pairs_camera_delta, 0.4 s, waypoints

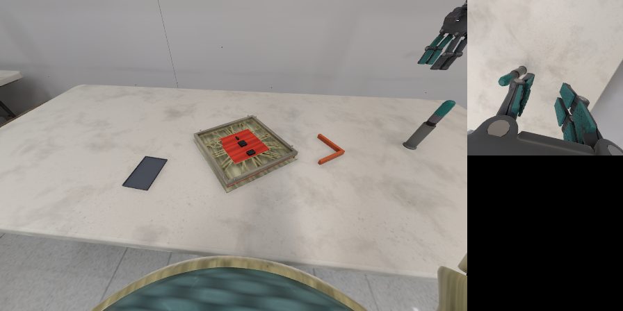R 723 -338 622, -1 71 70, 4 -70 71, 50. Base. Head 6 44. Camera 1258, 0 -71 -70

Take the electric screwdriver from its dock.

position x=+41 y=+94 z=-66 rotation rx=+0.1 ry=-2.5 rz=-3.3 | base forward=+0 left=+0 turn_left=+0.0
